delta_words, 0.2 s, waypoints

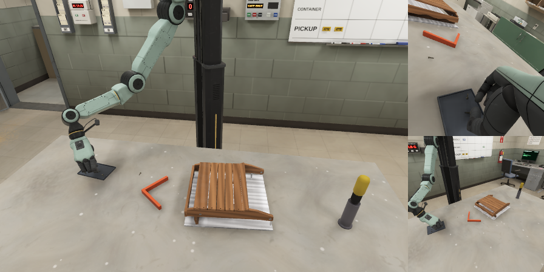R -513 739 908, 12 99 6, 40 1 -92, 3, tips 22 40 129, 24 73 131, 8 53 90, -14 48 79. Base. Camera 768, -1 53 85, 100 1 0

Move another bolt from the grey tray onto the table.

R left 9 up 1 ccw 6 tipright 1 close 1t500500499i500499500m500499500r500500500
